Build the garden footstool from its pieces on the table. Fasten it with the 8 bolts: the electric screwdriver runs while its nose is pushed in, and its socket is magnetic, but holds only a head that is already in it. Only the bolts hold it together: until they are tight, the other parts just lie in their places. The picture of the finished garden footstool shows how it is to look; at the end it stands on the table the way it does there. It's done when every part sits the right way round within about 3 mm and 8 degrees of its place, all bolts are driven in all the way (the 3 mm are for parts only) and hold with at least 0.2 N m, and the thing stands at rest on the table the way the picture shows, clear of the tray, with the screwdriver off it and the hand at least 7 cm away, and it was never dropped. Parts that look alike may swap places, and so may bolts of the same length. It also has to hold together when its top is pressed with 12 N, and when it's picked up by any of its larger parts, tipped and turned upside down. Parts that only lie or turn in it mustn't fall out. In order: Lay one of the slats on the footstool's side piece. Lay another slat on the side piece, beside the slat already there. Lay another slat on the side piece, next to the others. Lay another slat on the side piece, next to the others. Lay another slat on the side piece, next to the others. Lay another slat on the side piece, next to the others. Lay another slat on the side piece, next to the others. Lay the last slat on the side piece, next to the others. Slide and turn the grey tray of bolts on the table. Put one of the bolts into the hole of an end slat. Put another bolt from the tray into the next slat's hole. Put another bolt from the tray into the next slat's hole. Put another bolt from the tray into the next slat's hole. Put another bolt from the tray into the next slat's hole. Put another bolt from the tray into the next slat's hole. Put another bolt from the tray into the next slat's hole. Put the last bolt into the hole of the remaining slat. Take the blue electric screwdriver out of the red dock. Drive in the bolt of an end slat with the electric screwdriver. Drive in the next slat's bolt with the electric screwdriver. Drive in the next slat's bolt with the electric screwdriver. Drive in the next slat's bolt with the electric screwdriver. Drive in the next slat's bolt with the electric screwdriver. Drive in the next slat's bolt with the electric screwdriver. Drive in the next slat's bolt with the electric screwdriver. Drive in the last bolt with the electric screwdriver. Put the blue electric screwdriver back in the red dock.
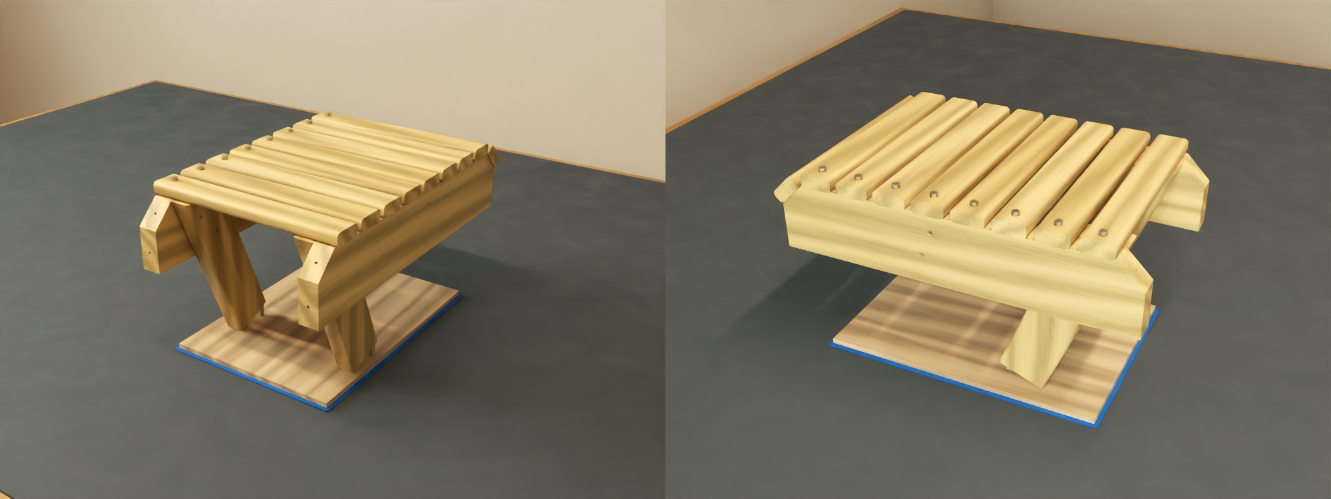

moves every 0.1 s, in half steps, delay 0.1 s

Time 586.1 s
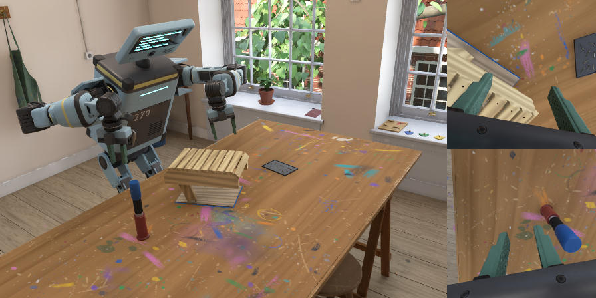C523 R400647574500600500597500475035e325606588 L503663662513599500596487525086e514612737

L593528533499482504508
L591530533499484504500
L589534534499484504508
L587538534499482504500
L589540534497480504506
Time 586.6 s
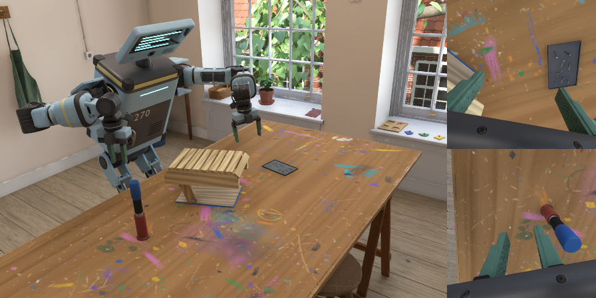C523 R400647574500600500597500475035e325606588 L525671670509600502592491539102e517617748

L583544531497480504500
L579550532499478504500
L570556528499476506500
L563562523497476505500
L548560516499478506500
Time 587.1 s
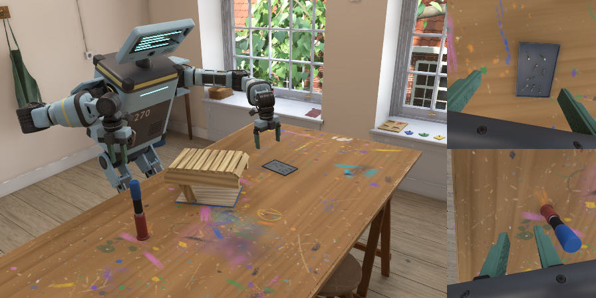C523 R400647574500600500597500475035e325606588 L547685679503600501582497558108e517624750

L533554511499482504500
L517538506498488502500
L506524501
L500510498500498500500
hold
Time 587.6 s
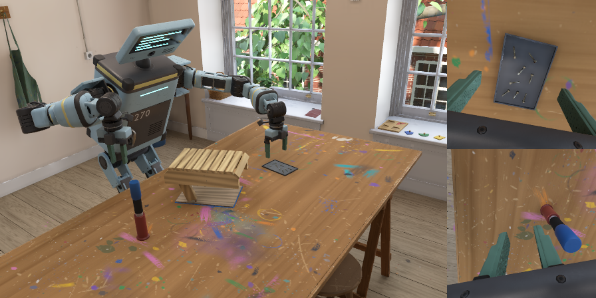C523 R400647574500600500597500475035e325606588 L554696681500600500574500567108e516629747

hold
hold
hold
hold
L500500500
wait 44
L502504500
L504510499
L507520495
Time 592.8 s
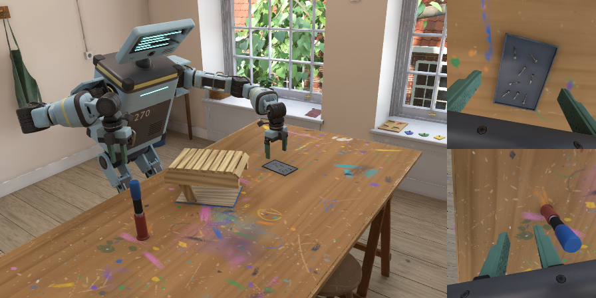C523 R400647574500600500597500475035e325606588 L554696681500600500574500567108e515630746

L511528494
L513534495500502500500
L513538495
L509536494
L507530495500500498497
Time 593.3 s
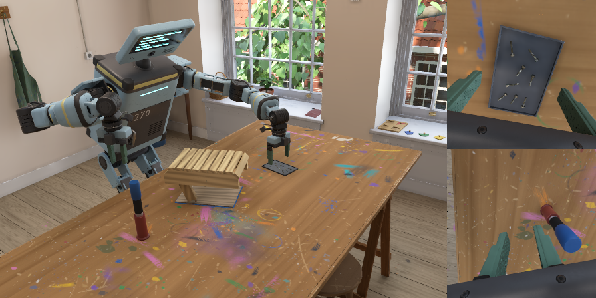C523 R400647574500600500597500475035e325606588 L557705680499600501574500567108e513634740

L505526497500502498496
L502522498
L500518498
L500516500
L500512502
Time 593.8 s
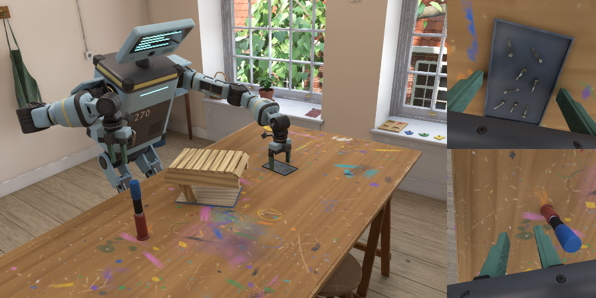C523 R400647574500600500597500475035e325606588 L558712679500600501575499566104e511637737

L500508500
L502504500500498500503
hold
L500498498500500500497
hold
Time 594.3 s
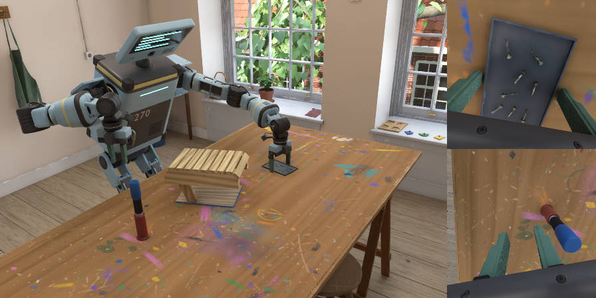C523 R400647574500600500597500475035e325606588 L558713679500600501575499567104e511638736

L500500500500500500497
hold
L500500500500500500497
hold
L500500500500500500497
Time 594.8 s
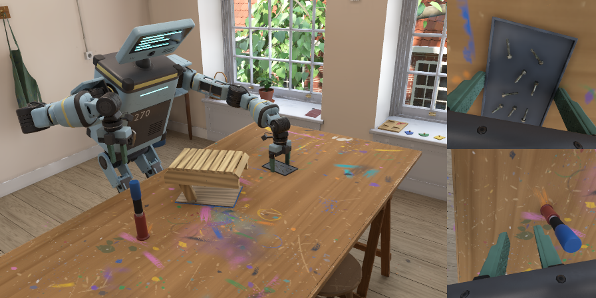C523 R400647574500600500597500475035e325606588 L558713679500600501575499567098e511638736

hold
hold
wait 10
L500500500500500500490
L500498500500500500490
L500498500500500500490
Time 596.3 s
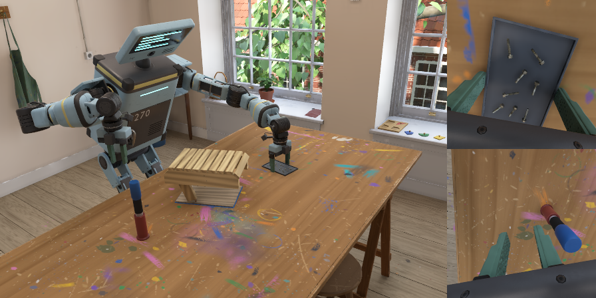C523 R400647574500600500597500475035e325606588 L558713679500600501575500567096e511638736

L498496502500498500500
L495494505500494500500
L490494510500490500500
L485492513500484500500
L478492516500480500500
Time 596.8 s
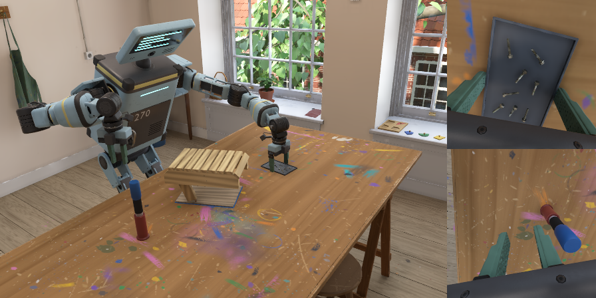C523 R400647574500600500597500475035e325606588 L555713681500600501568499574096e512637741

L474492517500478500500
L474492517500476500500
L474492517498474502500e509488536
L472494517500474502500
L472492517500474500500
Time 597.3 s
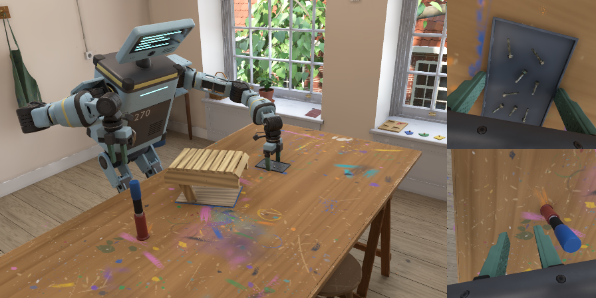C523 R400646574500600500597500475035e325605588 L549712686500600500550500587096e515636751

L472494519500474500500
L473494521500474500500
L471494521500476500500
L472494519500476500500
L472494519500474500500
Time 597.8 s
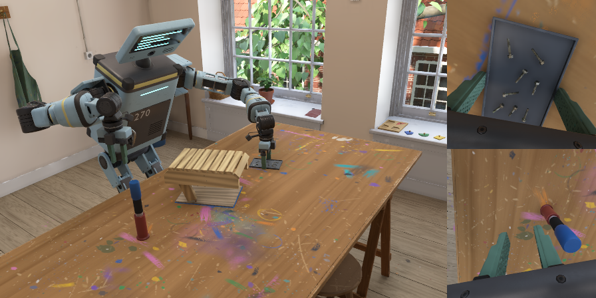C523 R400647574500600500597500475035e325605588 L541712692501600500525500597096e516635761

L472496519500474502500
L472496519500474502500
L472494517500474500500
L472494517500476500500
L472494519500476500500
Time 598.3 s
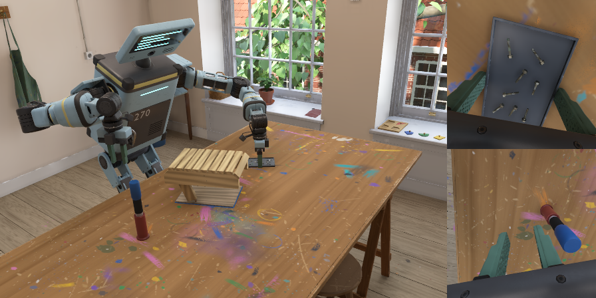C523 R400647574500600500597500475035e325605588 L533713697500600500499500600096e516636768

L472494519500474500500
L473494521500474500500
L473494521500474502500
L473494521500474502500
L472494519500476500500
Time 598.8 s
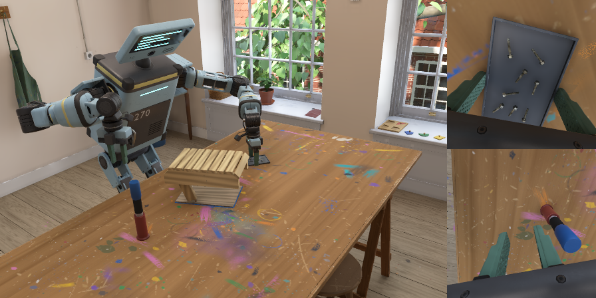C523 R400647574500600500597500475035e325605588 L525713703500600500474500597096e515636775

L471494521500476500500
L469494520500474500500
L472494519500474500500
L474496517500476500500
L476496518500476500500
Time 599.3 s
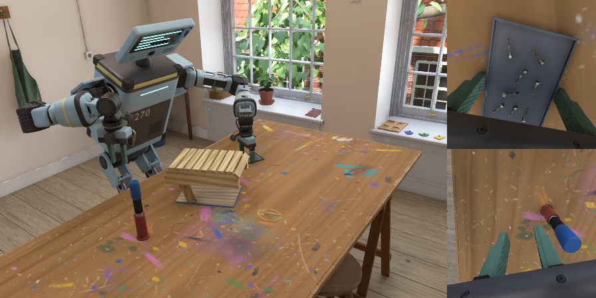C523 R400647574500600500597500475035e325605588 L519713708500600500453500588096e514636781

L476496516500480500500
L481496513500484500500
L486498509500488502500e501494506
L491500506500492500500
L493500503
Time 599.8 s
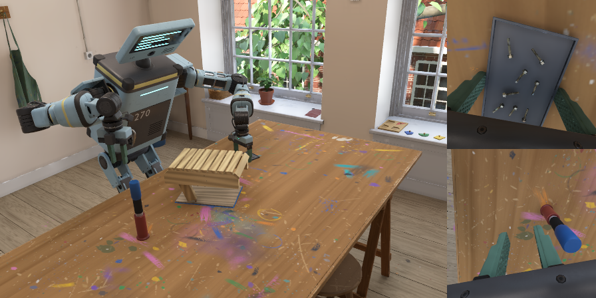C523 R400647574500600500597500475035e325606588 L514713711500600500441500581096e513636784

L496500501500498500514
L496500501
hold
hold
hold
hold
